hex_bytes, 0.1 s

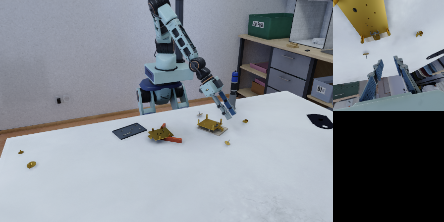R 298 555 1140, 55 75 -37, 61 -5 79, 39. Base. Camera 663, 0 43 90, 100 1 0

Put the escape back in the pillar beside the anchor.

7228438817487EC7C7B02800800800
